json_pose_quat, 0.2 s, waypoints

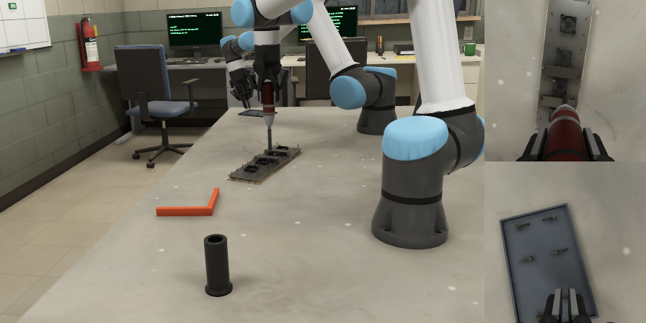R 601 -710 50, -28 17 -95, 60 80 -3, 6. L 409 -50 204, 0 -1 -100, 98 -18 1, 36. Camera 209 1367 463, 19 -93 -31, -98 -18 -5
{"right": {"position": [0.601, -0.710, 0.050], "rotation": [0.161, -0.315, -0.935, -0.037], "gripper": 0.006}, "left": {"position": [0.409, -0.050, 0.204], "rotation": [0.004, 0.767, 0.642, -0.001], "gripper": 0.036}}

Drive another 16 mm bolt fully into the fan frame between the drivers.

{"right": {"position": [0.601, -0.711, 0.051], "rotation": [0.139, -0.423, -0.895, -0.014], "gripper": 0.003}, "left": {"position": [0.409, -0.050, 0.203], "rotation": [0.003, 0.767, 0.642, -0.001], "gripper": 0.027}}
